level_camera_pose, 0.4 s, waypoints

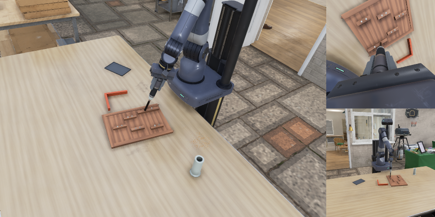R 21 704 912, -29 96 -4, -93 -29 -21, 30. Base. Camera 1641, 6 68 73, 100 -8 0
R505676478471596496407471479030 B500500500

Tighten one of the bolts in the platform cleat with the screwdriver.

R513678479455589493413455480001
